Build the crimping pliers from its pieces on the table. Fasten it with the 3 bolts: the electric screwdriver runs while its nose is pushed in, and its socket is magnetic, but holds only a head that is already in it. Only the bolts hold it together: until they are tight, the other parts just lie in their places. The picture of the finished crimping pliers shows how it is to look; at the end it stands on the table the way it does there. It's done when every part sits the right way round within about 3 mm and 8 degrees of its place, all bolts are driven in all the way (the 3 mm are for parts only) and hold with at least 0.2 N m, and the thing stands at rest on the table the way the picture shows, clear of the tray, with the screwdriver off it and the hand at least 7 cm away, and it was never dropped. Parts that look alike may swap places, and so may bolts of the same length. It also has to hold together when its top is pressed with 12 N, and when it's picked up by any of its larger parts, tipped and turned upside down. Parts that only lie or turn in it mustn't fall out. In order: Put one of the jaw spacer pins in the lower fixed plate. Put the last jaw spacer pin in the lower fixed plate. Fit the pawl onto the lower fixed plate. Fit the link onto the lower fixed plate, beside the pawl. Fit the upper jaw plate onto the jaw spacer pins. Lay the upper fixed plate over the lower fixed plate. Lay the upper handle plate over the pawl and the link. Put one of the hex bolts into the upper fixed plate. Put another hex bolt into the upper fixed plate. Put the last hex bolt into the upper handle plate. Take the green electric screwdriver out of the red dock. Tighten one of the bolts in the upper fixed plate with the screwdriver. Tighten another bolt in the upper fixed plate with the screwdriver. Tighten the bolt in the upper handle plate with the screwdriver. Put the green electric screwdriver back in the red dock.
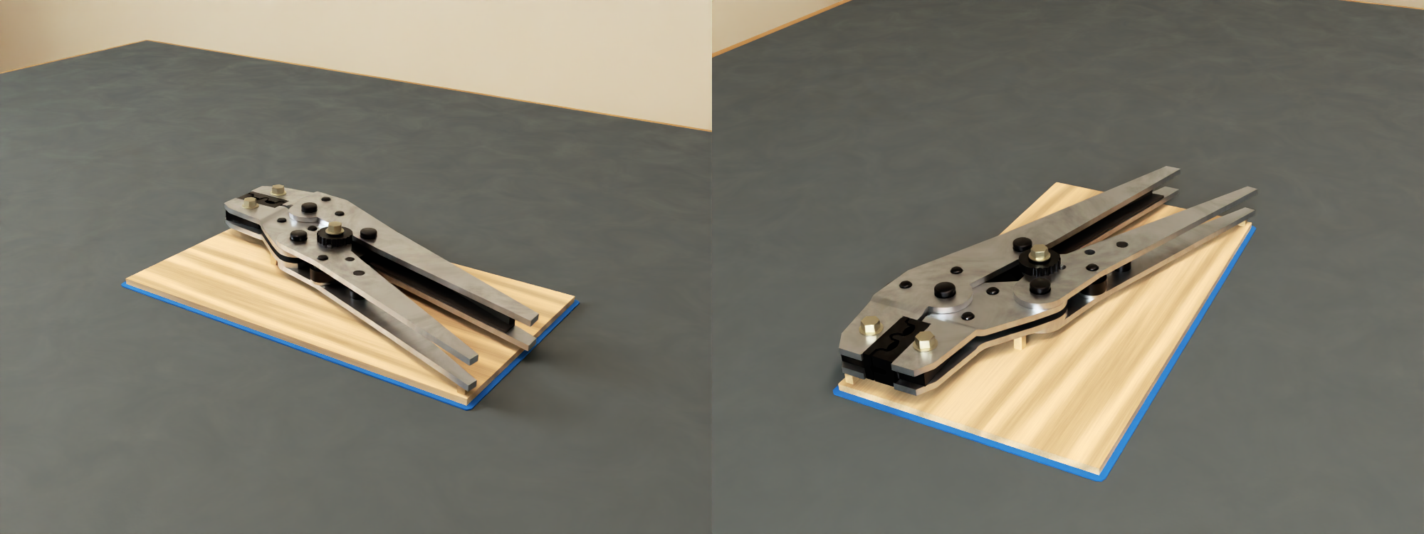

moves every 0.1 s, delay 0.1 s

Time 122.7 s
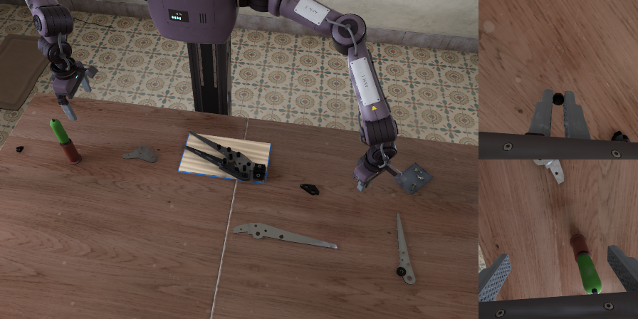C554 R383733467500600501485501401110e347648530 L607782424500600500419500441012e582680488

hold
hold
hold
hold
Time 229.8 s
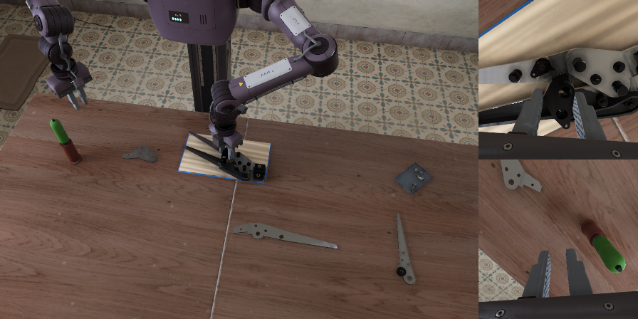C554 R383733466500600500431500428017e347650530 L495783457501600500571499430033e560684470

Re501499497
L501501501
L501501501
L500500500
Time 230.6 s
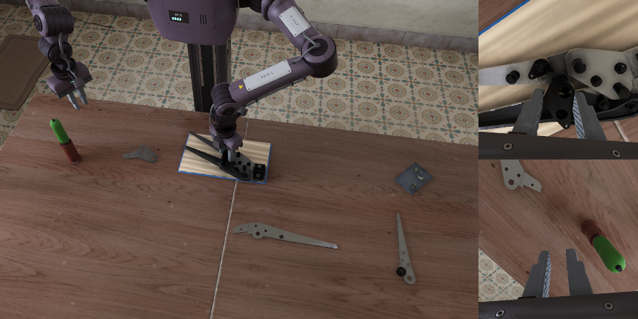C554 R383733466500600500431500428017e347650529 L495784457501600500571500430033e560685470

L500503501e498499499
L501499501
L500499501
hold
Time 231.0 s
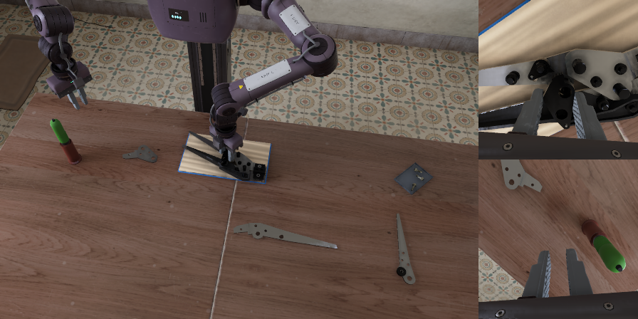C554 R383733466500600500431500428017e347649529 L495784457501600501571500430033e560684470

hold
hold
hold
hold
hold
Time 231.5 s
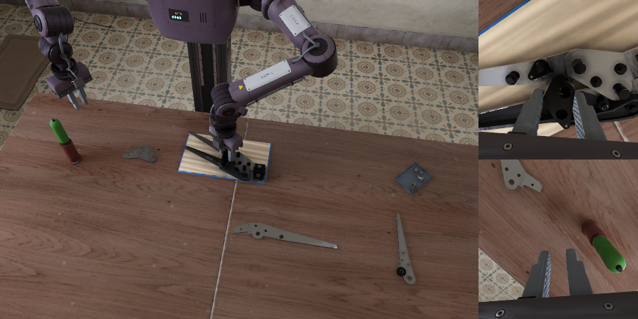C554 R383733466500600500431500428017e347649529 L495784457501600501571500430033e560684470

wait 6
L501501501
hold
L501502501
hold
L501501502
hold
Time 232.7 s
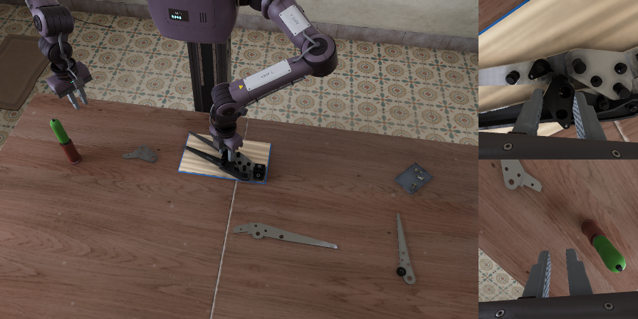C554 R383733466500600500431500428017e347649529 L495784457501600500571499430033e560684470

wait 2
L500501501
hold
L500501500
L501501500
hold
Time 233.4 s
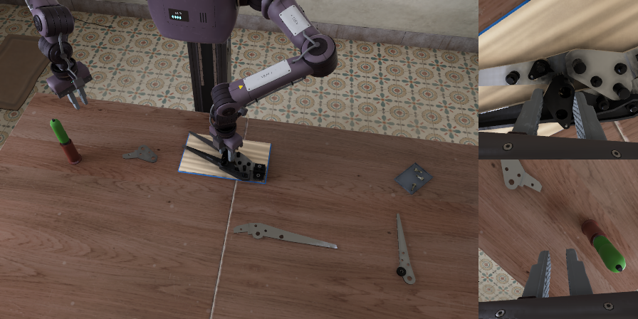C554 R383733466500600500431500428017e347649529 L495784457501600500571500430033e560684470

hold
hold
L500500501
hold
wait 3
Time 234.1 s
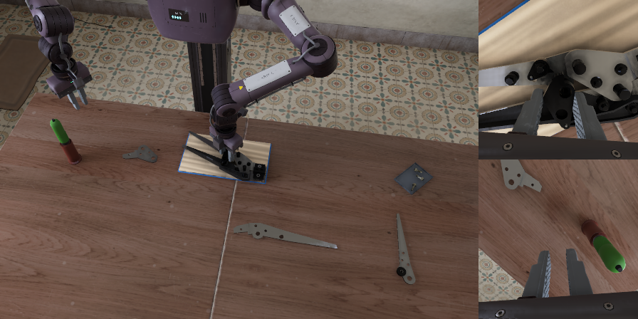C554 R383733466500600500431500428017e347649529 L495785457501600501571500430033e560684470

Le510540514
hold
hold
hold
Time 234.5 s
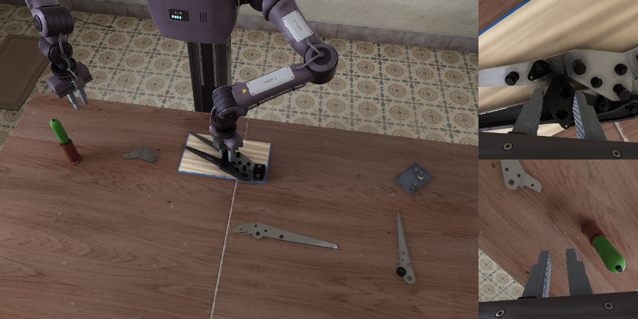C554 R383733466500600500431500428017e347648529 L495785457501600500571500430033e562694473

hold
hold
hold
L500500501
L500501500499500497500
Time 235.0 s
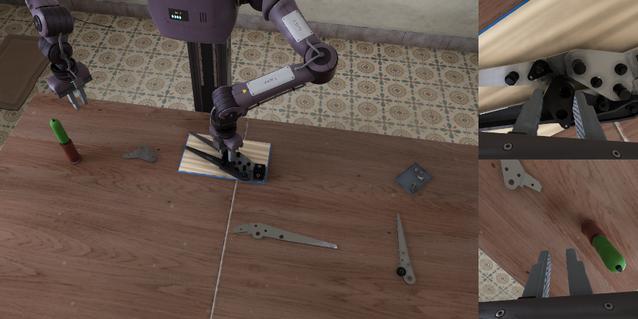C554 R383733466500600500431500428017e347649529 L495785457502600500571499430033e562694473

L500501500500500496500
L500500500502500499500
L501501501503500502500
L501501501502500505500
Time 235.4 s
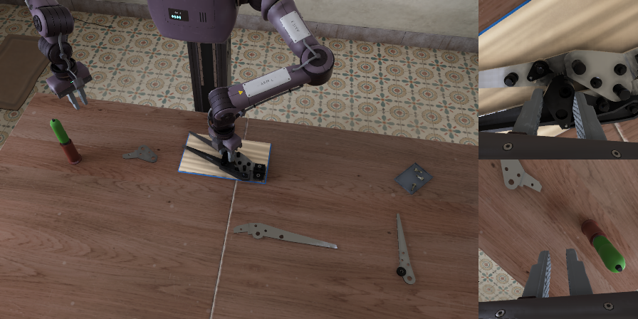C554 R383733466500600500431500428017e347649529 L495785457503600503571500430033e560695472

L501501501501500505500
L500501501498500504500
L500501501496499503500
L499502501495500501500
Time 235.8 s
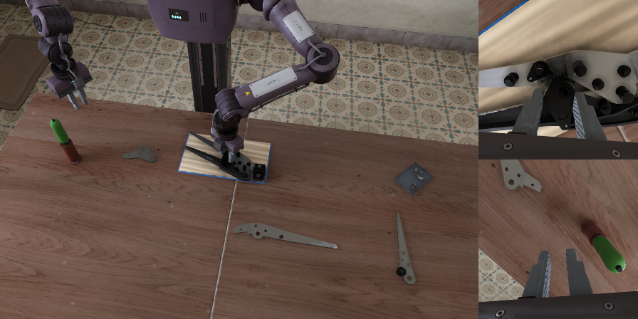C554 R383733466500600500431500428017e347649529 L495786457497600501571503430033e564695475

L499502501495500498500
L499502501497500496500
L499502500500500496500
L500501500503500496500
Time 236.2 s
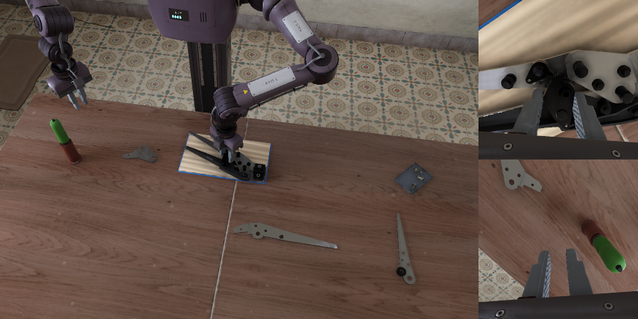C554 R383733466500600500431500428017e347649529 L495787457502600496571496430033e562696474

L500500500503500498500
L500500501502500502500
L500500501501500504500
L500501501
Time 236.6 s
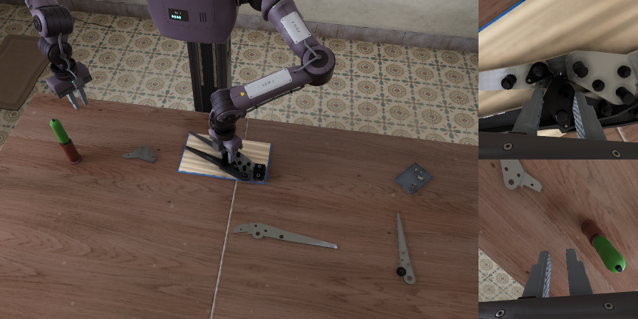C554 R383733466500600500431500428017e347649529 L495787457501600500571499430033e562696474

L500501501500500501500
hold
hold
hold
hold
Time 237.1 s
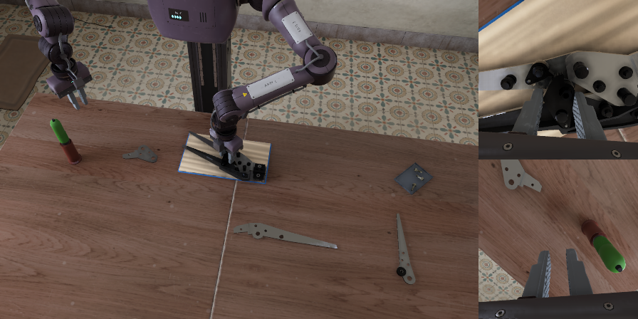C554 R383733466500600500431500428017e347649529 L495788457501600500571500430033e562696474

Le501530512
hold
hold
hold
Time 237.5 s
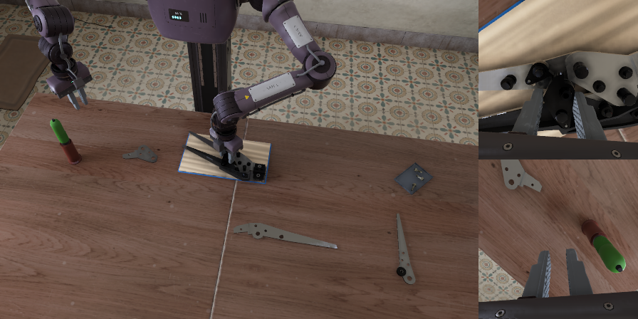C554 R383733466500600500431500428017e347649529 L495788457501600500571500430033e562703477

hold
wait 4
L500500500e499496497
hold
L500501501e499494497
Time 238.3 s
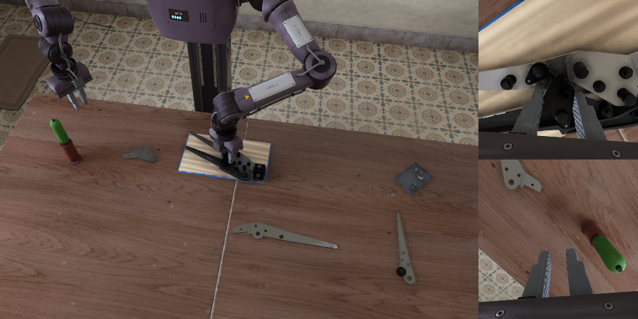C554 R383733466500600500431500428017e347649529 L495788457501600500571500430033e562702476

hold
L500502501e499495498
L500503501
L500502501e499495497
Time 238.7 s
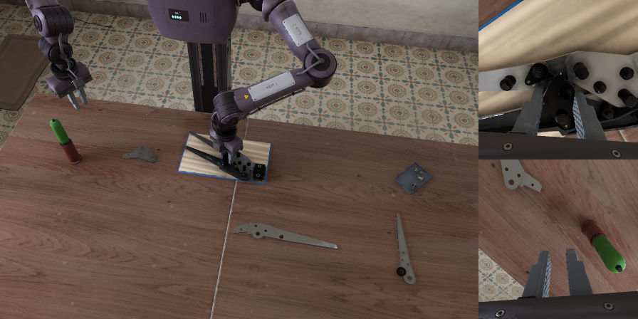C554 R383733466500600500431500428017e347648529 L495789457501600500571500430033e562700476

L500502501
L500503501e499495497
L500504501500500501500
L500499501e500504502
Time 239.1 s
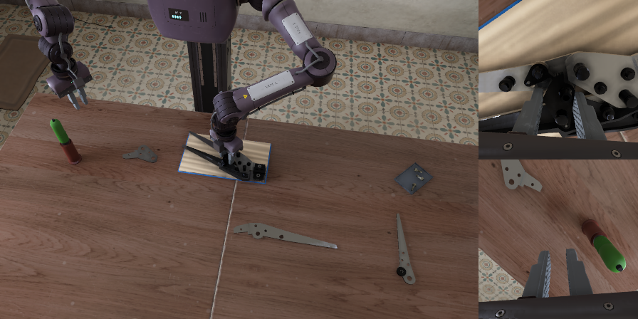C554 R383733466500600500431500428017e347648529 L495789457501600500571499430033e562698474

hold
L500500501500500500500
hold
hold
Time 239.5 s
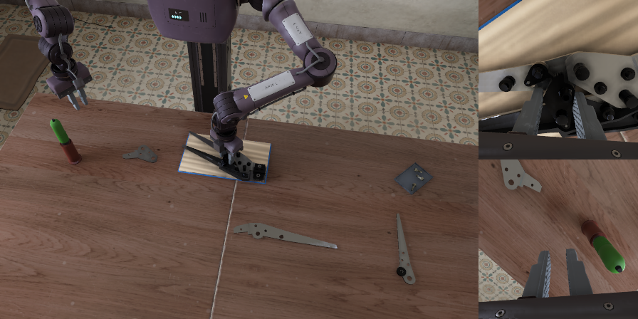C554 R383733466500600500431500428017e347648529 L495789457501600500571499430033e562699475

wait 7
L500500501500500500514
L500500501500500501505
L500499501e500496498
L501499501500500500500
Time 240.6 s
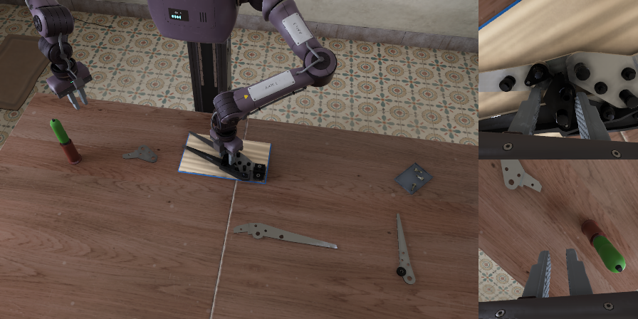C554 R383733466500600500431500428017e347649529 L495789457500600500571500430047e562698475

hold
hold
hold
L501499501
L501496501e499494497
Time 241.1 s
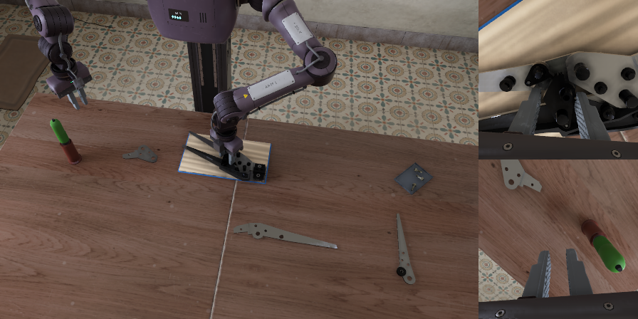C554 R383733466500600500431500428017e347649529 L495789457500600500571500430038e562698475

L501491501e499487495
L501486500e499483495
L501482501e499481495
L501479501e499479495
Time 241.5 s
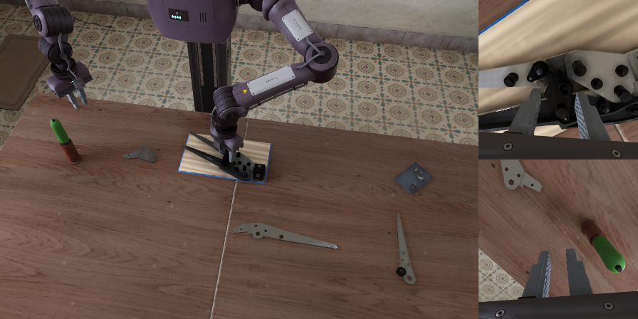C554 R383733466500600500431500428017e347648529 L495783457500600500571500430038e563691473

L500480501
L500485500e498487497
L500492501
hold
